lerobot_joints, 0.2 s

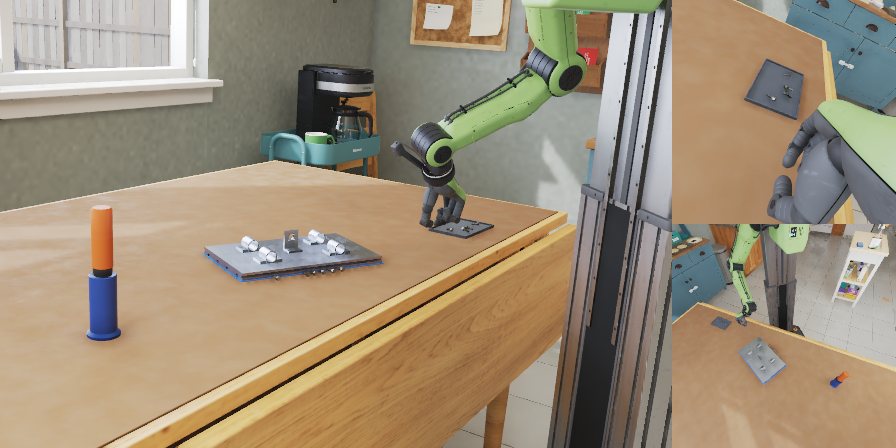R joints -35 26 98 -89 159, 109 -410 44, 14 -12 -98, -82 -57 -5, 4, tips 18 33 106, 18 61 108, 6 43 74, -10 40 66. Torso joints 877. Base. Camera 665 1138 466, -21 -94 -25, -98 20 5
{"j1.pos": -35.1, "j2.pos": 26.3, "j3.pos": 98.3, "j4.pos": -89.3, "j5.pos": 159.3, "grip.pos": 4, "thumb_x.pos": 17.9, "thumb_y.pos": 33.2, "thumb_z.pos": 105.9, "index_x.pos": 18.4, "index_y.pos": 60.5, "index_z.pos": 108.0, "middle_x.pos": 6.1, "middle_y.pos": 43.2, "middle_z.pos": 73.6, "ring_x.pos": -9.9, "ring_y.pos": 39.9, "ring_z.pos": 66.2, "t1.pos": 876.8, "forward.pos": 0.0, "left.pos": 0.0, "turn_left.pos": 0.0}

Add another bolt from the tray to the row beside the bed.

{"j1.pos": -40.7, "j2.pos": 31.2, "j3.pos": 97.5, "j4.pos": -84.9, "j5.pos": 159.1, "grip.pos": 4, "thumb_x.pos": 18.0, "thumb_y.pos": 33.0, "thumb_z.pos": 106.0, "index_x.pos": 18.4, "index_y.pos": 61.1, "index_z.pos": 107.9, "middle_x.pos": 5.8, "middle_y.pos": 43.2, "middle_z.pos": 73.8, "ring_x.pos": -9.9, "ring_y.pos": 39.9, "ring_z.pos": 66.3, "t1.pos": 876.8, "forward.pos": 0.0, "left.pos": 0.0, "turn_left.pos": 0.0}
